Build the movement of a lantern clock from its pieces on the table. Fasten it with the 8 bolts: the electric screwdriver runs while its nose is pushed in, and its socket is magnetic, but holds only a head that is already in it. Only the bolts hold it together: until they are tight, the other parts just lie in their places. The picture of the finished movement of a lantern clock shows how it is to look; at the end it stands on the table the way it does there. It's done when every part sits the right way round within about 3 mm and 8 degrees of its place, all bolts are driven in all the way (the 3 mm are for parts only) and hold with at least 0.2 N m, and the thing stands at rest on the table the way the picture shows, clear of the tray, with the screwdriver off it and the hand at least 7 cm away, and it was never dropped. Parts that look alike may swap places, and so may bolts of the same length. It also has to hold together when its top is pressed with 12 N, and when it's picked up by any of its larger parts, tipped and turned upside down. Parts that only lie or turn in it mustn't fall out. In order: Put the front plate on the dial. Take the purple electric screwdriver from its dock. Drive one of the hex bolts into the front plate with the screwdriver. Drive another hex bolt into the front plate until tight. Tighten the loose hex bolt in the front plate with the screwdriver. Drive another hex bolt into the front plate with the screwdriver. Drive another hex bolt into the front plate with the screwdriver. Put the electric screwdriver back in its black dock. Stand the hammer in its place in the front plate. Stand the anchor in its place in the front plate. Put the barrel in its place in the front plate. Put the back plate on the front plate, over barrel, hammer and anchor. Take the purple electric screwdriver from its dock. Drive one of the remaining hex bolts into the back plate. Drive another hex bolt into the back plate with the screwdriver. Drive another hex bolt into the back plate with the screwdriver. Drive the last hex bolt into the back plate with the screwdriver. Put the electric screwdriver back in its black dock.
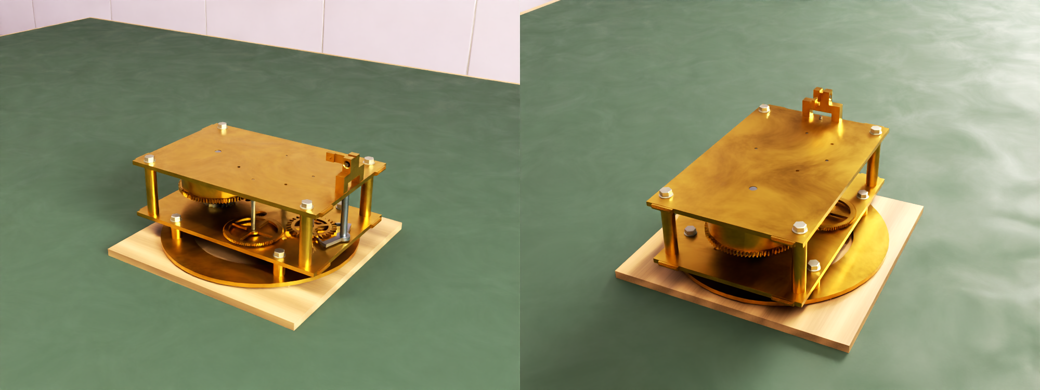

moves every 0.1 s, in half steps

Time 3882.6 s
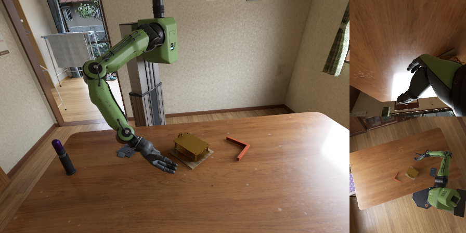C530 R488635382587509452511592537079t515500624i521594626m504594626r488595622e415553439

R491520480512536497500
R491518480512536497500
R491518480510536498500
R491518482509536496500
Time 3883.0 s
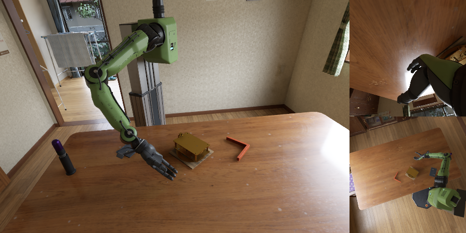C530 R486639377572512431523589539079t515500624i521594626m504594626r488595622e414559442

R491518482509536496500
R489516482511536495500
R489514482511536495500
R488514485509536496500
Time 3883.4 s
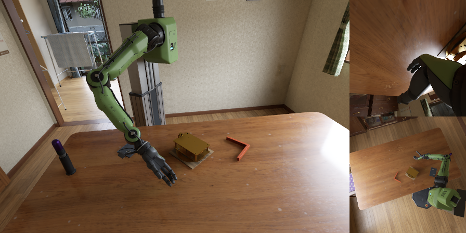C530 R482643373552515416537585538079t515500624i521594626m504594626r488595622e414564445

R488512485509536496500
R486512487509536496500
R487512489509534494500
R490508494505522497500
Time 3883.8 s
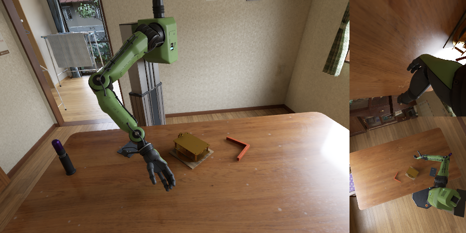C530 R479645370531519407549581533079t515500624i521594626m504594626r488595622e415568447

R495502497502510500500
R500498500500502500500
hold
hold
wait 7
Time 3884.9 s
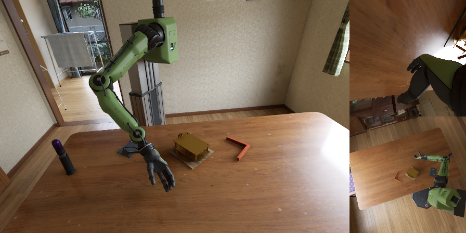C530 R478645370529519406550581532079t515500624i521594626m504594626r488595622e415569447

R495502497501510498500
R488506495505524497500
R483510492507534494500
R480510493507536494500
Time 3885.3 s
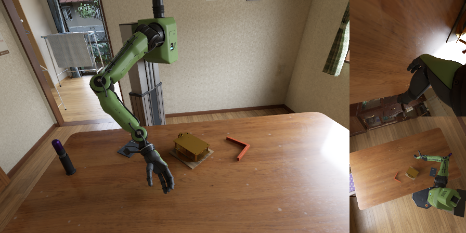C530 R476647369516522404556579527079t515500624i521594626m504594626r488595622e416571448

R478508493507536494500
R478508493507538494500
R476506496505538495500
R474506496505536495500
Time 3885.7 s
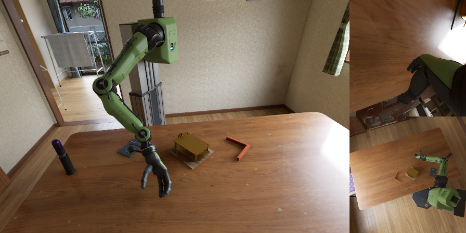C530 R470649367490526404564575514079t515500624i521594626m504594626r488595622e418574449

R470504497503536495500
R467502500503538495500
R466500503503538495500
R468500502501538496500
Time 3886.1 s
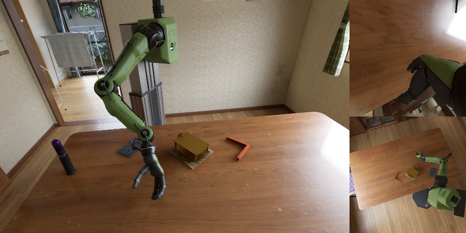C530 R462649368466529411569572498079t515500624i521594626m504594626r488595622e419576449

R466498503500538498500
R464498505500538498500
R461496508497536497500
R457494509497538497500
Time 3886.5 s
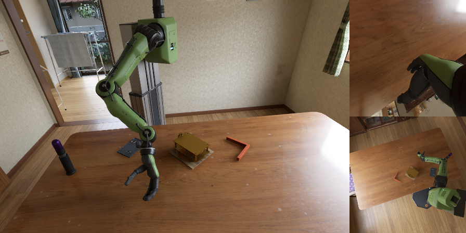C530 R453649369444530423567571479080t515500624i521594626m504594626r488595622e420577449

R455492511496538499500
R456492513496538499500
R454492514494536500500
R450492515492536500500
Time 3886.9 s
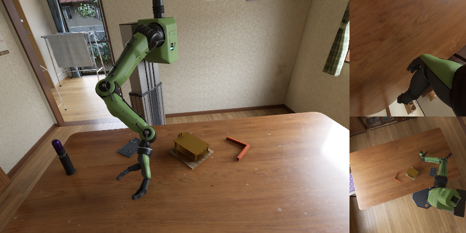C530 R443648373426528440560569459080t515500624i521594626m504594626r488595622e420577449

R446492516490536501500
R447490518490536501500
R445488520488536501500
R446488522486536503500
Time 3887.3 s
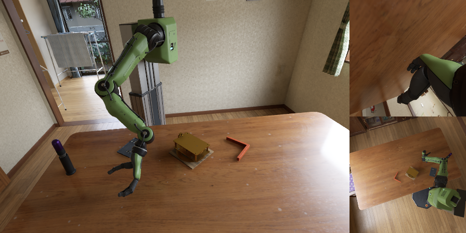C530 R431646378412524459546565440080t515500624i521594626m504594626r488595622e419576449

R444488523486536503500
R442488525485534504500
R441486528483534504500
R441484528481532507500
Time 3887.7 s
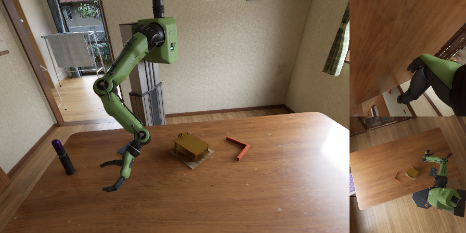C530 R419643384404518480527558423080t515500624i521594626m504594626r488595622e417575449

R440484530481532507500
R436482531479530507500
R436482533477528508500
R434482533476528510500
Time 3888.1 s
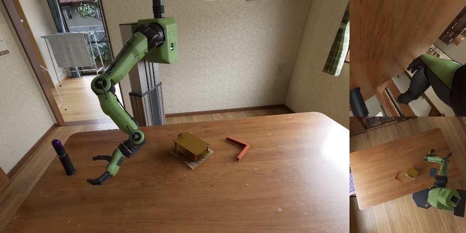C530 R406640391401512499506546412080t515500624i521594626m504594626r488595622e415573450

R432480534476526510500
R430478534474524511500
R431476538472524513500
R434476540472522513500
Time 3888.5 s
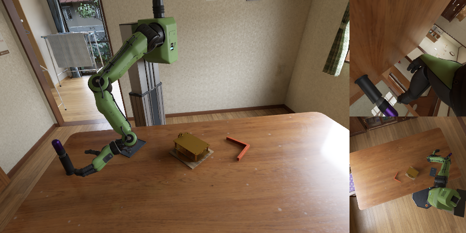C530 R392636399401505516486528405080t515500624i521594626m504594626r488595622e411571452

R438476539472518513500
R442476533474516513500
R450480529478514512500
R457484526482510509500
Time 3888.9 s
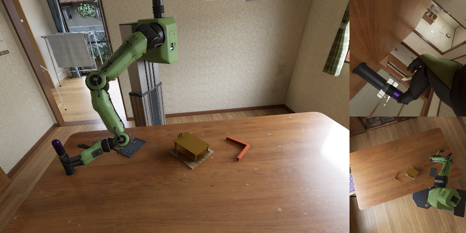C530 R380631407404501527473509404080t515500624i521594626m504594626r488595622e408569454

R470488520485506508500
R481492513491504504500
R492496508
R497498503499502502500
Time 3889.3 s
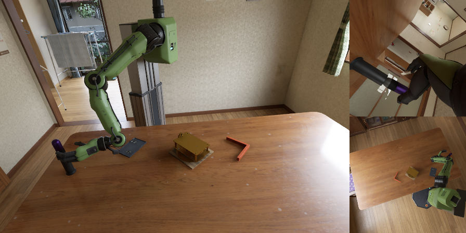C530 R375630410405500530470501405080t515500624i521594626m504594626r488595622e407568455

hold
hold
hold
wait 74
R499500502
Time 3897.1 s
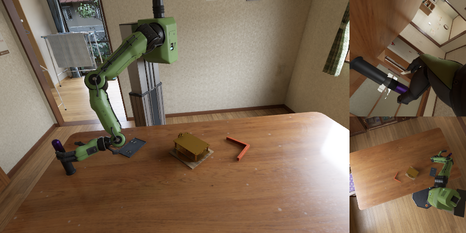C530 R375629410405499531469500405080t515500624i521594626m504594626r488595622e407568455

R496500507500498500500
R489500513500496500500
R476498521500494502500
R463498524500492502500
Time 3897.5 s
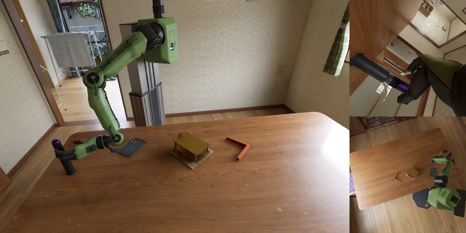C530 R372629413404498528472500404080t515500624i521594626m504594626r488595622e405567456

R452500523500492500500
R445502518500494498500
R444502514500496500500
R443500513500498500500
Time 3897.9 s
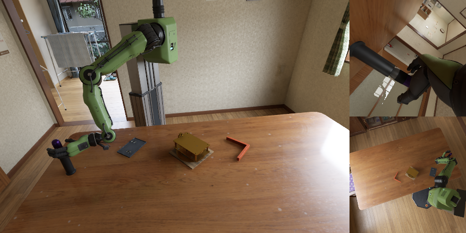C530 R360629416403499524476500403080t515500624i521594626m504594626r488595622e400562458

R448500513
R454498512
R461498510
R469500508
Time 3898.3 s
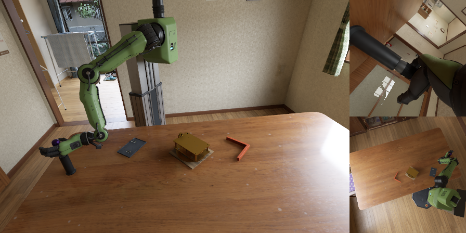C530 R351629419403499524476500403080t515500624i521594626m504594626r488595622e398561460

R477500508
R483500506500502500500
R489500505
R495500503
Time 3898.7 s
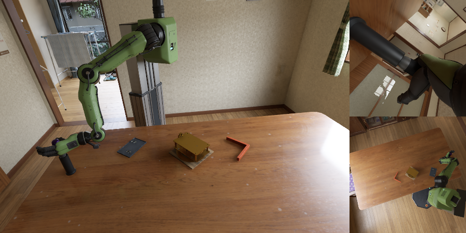C530 R347629420403499525475500403080t515500624i521594626m504594626r488595622e398561461

hold
hold
R500500500
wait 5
Rt501502501i500494500m500499500
Rt506515501i501472493m500486497r500492500
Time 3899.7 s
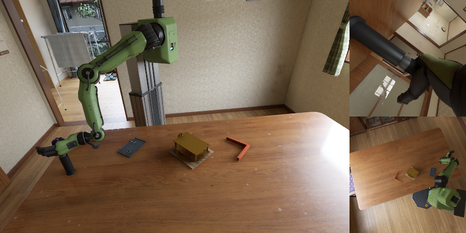C530 R347629420403499525475500403077t516500625i521590626m504594625r488595622e397561462

Rt512532498i500447466m501459480r501463490
Rt514550487i500456447m501448451r502445465
Rt513546482i499479447m501464447r502453444
Rt507531484i499497472m500486459r502479448
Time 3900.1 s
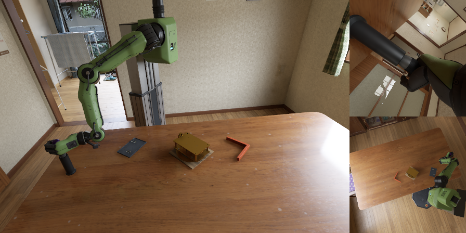C530 R346629421403498525475500403000t532552613i521539576m505540577r490537578e397561462

Rt503516489i500502485m500499481r501497469
Rt502510491i500505487m500502487r500502484
Rt501507494i500507488m500504488r500504485
Rt498503498i500507489m500506489r500506488
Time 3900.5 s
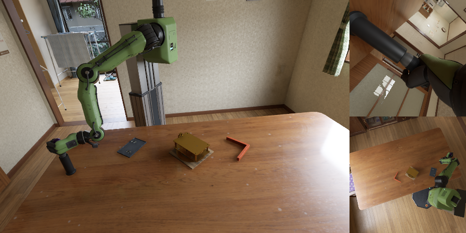C530 R346629421403498525475501403000t535561604i521537571m506536571r491534568e397560462

R509504494t500504498i500508489m500506489r500507486
Rt500502499i500508488m500507488r499508486
Rt501503498i500509488
Rt500503498i500510487m499508488r499509485
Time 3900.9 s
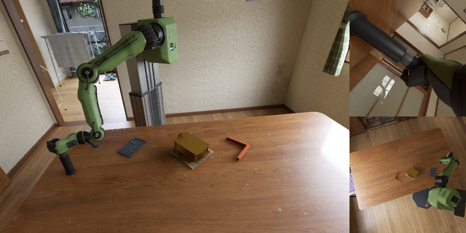C530 R346628421403497524475501403000t534561605i521537570m506536570r491533567e397560462

R507506494m499509487r499510485
Rt500503498m499510487r499510484
Ri499510487
hold
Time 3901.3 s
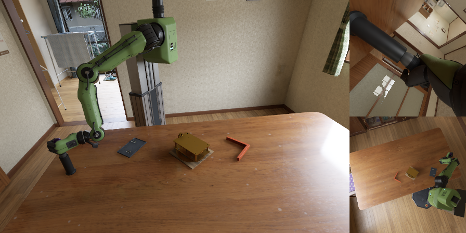C530 R346628421403497524475501403000t534561604i520536569m506535569r491533566e397560462

Rr498510484
hold
Rr498510483
Rr499510483
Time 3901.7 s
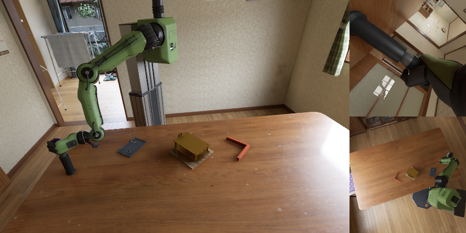C530 R346628421403497524475501403000t534561604i520536569m506535569r490532566e397560462

hold
hold
Rr499510483
hold
hold
hold
Rm499511489
hold
Rr499510483
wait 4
Rr499510482
hold
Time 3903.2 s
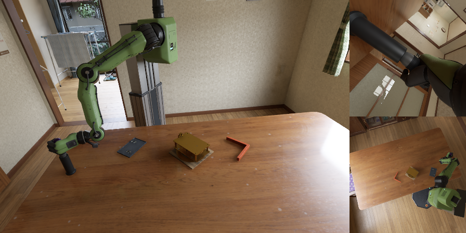C530 R346628421403497524476501403000t535561604i520536569m505535569r491532565e397560462

Rm499512489
hold
hold
Ri499511489
Rm499512490
hold
hold
hold
hold
hold
hold
hold
hold
hold
hold
hold
Ri500511489
hold
hold
hold
hold
Rm500512489
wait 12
R507502494m499512490
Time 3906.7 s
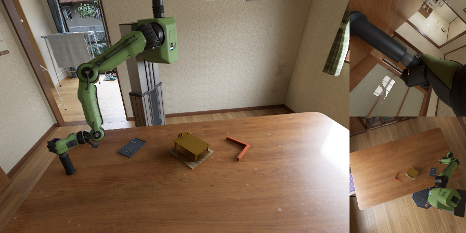C530 R346629421403498524476501403000t535561604i520536569m506535569r491532565e397560462

R507490494
R509470494e504470499
R509454494e504454499
R506448499e502450500
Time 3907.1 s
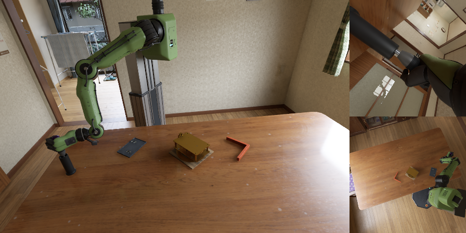C530 R347623420403497524476501403000t535561604i520536569m506535569r491532565e397554462

R503450497e502450500
R503458497e502458501
R503472495
R501490498
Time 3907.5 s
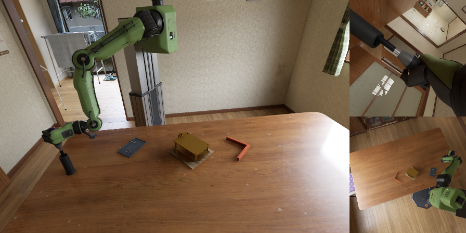C530 R347613420403497524476502403000t535561604i520536569m506535569r491532565e397545462

Rr498510482
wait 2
Rm499511489
Rr499510482
hold
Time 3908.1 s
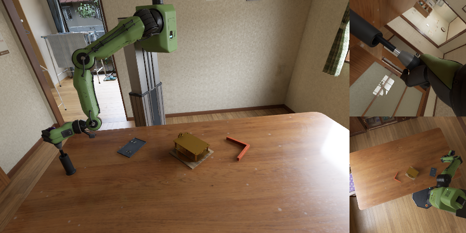C530 R347613420403498525475502403000t535561604i520536569m505535569r491532565e397544462

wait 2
R503498497
R503486497
R501468498m499512490
R501452498i501511489e502454500
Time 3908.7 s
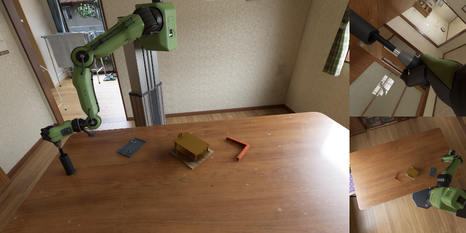C530 R347610420403497524475502403000t535561604i520536569m505535569r491532565e397541462

R502448500e502448500
R503450497e502450500
R501458498e502458501
R500474500
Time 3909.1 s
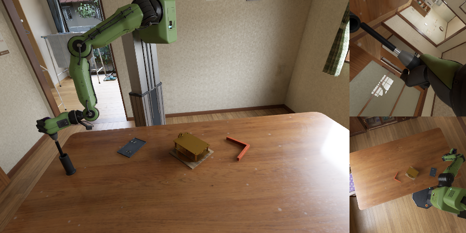C530 R347599420403498524476501403000t535561604i520536569m505535569r491532564e397531461

hold
hold
Ri500511490
R500500500
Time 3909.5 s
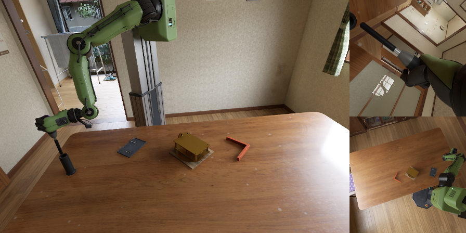C530 R347598420403498525475500403000t535561604i520536569m505535569r491532564e397529462

hold
hold
R500500502500500498500
hold
hold
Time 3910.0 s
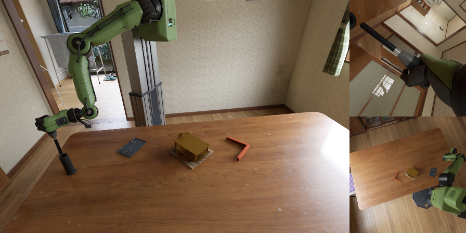C530 R347598420403498525475500403000t535561604i520536569m505535569r491532564e397529462

hold
Ri499511489
hold
hold
Rr499511483
hold
hold
hold
hold
hold
Ri500511490
hold
Rm500512490
hold
Rt500503498
hold
Rm499512490
hold
Ri501511489
hold
hold
hold
hold
hold
Ri500511489
hold
hold
hold
hold
hold
hold
Rm498512490
hold
hold
Rm499512490
hold
hold
Ri499511489
hold
hold
hold
Rr498510483
Ri500511489
Rm500512490
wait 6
Ri501511489
Rm499512490
hold
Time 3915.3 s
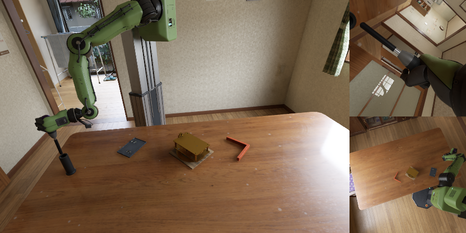C530 R347598420403498525475500403000t535562603i520536569m506535569r491532565e397529462

Rr499511483
hold
hold
hold
hold
hold
hold
hold
Rr499511484
Ri500511490
hold
hold
hold
hold
hold
hold
hold
hold
hold
Rr498511483
hold
hold
hold
hold
hold
hold
Ri499511489
Rm498512490
hold
Ri500511489
hold
Rm499512490
hold
Rm500512490
hold
hold
Ri501511489
hold
hold
Rr499511484
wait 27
Ri500511490
hold
hold
Rm499512489
hold
hold
hold
hold
hold
Rr498510483
hold
Ri500511489
Rm499512490
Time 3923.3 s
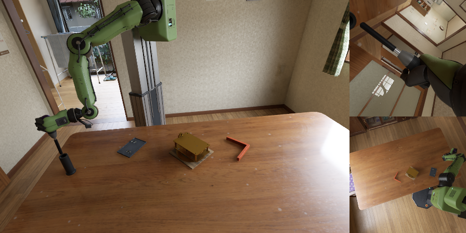C530 R347598420403498525475500403000t535562603i520536569m505535569r491532565e397529462

hold
hold
hold
hold
hold
hold
hold
hold
hold
hold
hold
Rr499511484
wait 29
Rm499512491
hold
Ri501511490
Rm499512490
hold
hold
hold
hold
hold
Rr499510483
Ri500511489
hold
hold
hold
hold
hold
hold
hold
Rr498510483
hold
hold
hold
hold
hold
hold
hold
Rm499512489
hold
hold
hold
hold
Rr499511483
hold
hold
hold
hold
hold
hold
Rm500512490
hold
hold
Rm499512490
hold
hold
hold
hold
hold
hold
hold
R502502500
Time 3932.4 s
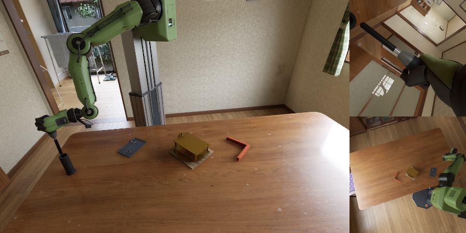C530 R347598420403498525475500403000t535562603i520536569m506535569r491532565e397529462

R507504496501500498500
R516508490505498497500
R528514480507496494500
R543522473508494490500
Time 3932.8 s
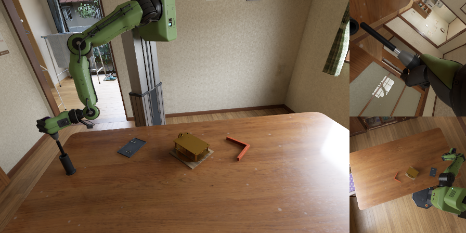C530 R350599418403499523477504403000t535562603i520536569m506535569r491532565e398530461

R558532460513492486500
R571538453516490483500
R578538451516488483500
R583538454518486481500m498512490
